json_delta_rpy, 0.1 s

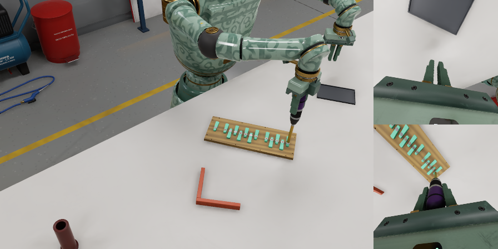R 653 -170 943, 0 1 -100, -12 99 1, 32. L 471 297 851, 0 -1 -100, -71 -71 1, 10. Base. Camera 1151 -998 1704, -58 45 -68, 61 79 1

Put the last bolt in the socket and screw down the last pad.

{"right": {"grip": 0.21}}
